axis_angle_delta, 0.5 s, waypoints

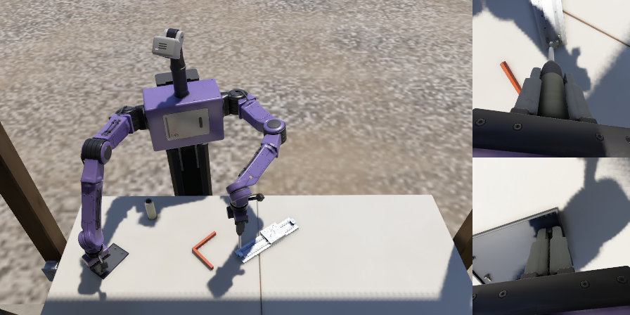R 534 -465 19, 6 -8 -100, 58 -81 10, 7. L 603 117 217, 0 0 -100, 100 -2 0, 29. Base. Camera 1498 -99 1486, -70 16 -70, 24 97 -2

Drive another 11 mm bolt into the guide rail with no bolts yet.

right position: -0.1 0.4 -0.2; gripper: 1.0
left position: 0.0 0.0 0.1; rotation: 0.87 -0.47 0.13 0.2; gripper: 0.0
